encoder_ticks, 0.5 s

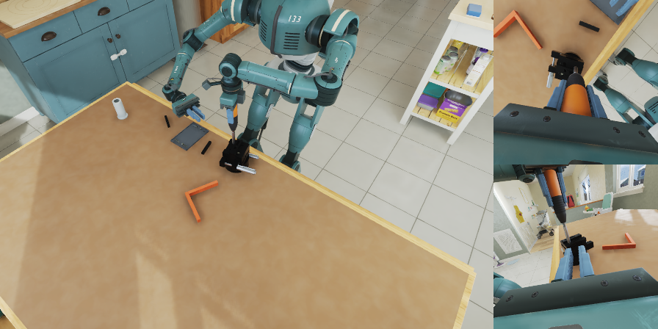R joints 28 47 -48 84 -29 55 -106, 469 -126 141, 17 98 -3, 99 -17 1, 13. L joints 89 21 -84 92 -91 96 1, 463 45 237, 0 0 -100, -94 -35 0, 35. Torso joints 405. Base. Camera 1122 616 1019, -50 -39 -77, -61 79 0
2367,2578,1497,2998,1713,2670,846,13,3059,2284,1091,3093,1013,3136,2063,35,405,0,0,2048

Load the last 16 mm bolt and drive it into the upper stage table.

2368,2577,1497,2997,1713,2670,846,13,3052,2285,1086,3090,1007,3130,2059,26,405,0,0,2048
